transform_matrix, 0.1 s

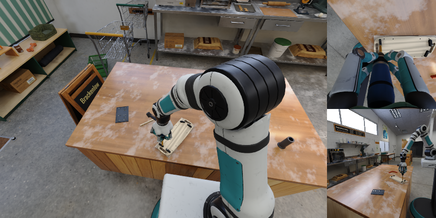R 402 259 165, 2 -1 -100, 8 -100 1, 28, tips 0 -26 145, 22 -7 146, 12 16 146, -11 16 145, -23 -7 145. Base. Camera 17 200 900, 61 9 -78, 15 -99 0
matrix: 0.997 0.078 0.017 0.402 0.078 -0.997 -0.008 0.259 0.016 0.009 -1.000 0.165; gripper: 0.028; thumb: 0.000 -0.026 0.145; index: 0.022 -0.007 0.146; middle: 0.012 0.016 0.146; ring: -0.011 0.016 0.145; little: -0.023 -0.007 0.145
base: 0.000 0.000 0.000

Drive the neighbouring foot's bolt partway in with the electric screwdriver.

matrix: 0.997 0.078 0.023 0.403 0.078 -0.997 -0.007 0.259 0.022 0.009 -1.000 0.162; gripper: 0.013; thumb: 0.003 0.003 0.126; index: -0.020 0.004 0.111; middle: -0.009 -0.014 0.120; ring: 0.012 -0.016 0.112; little: 0.011 0.002 0.120
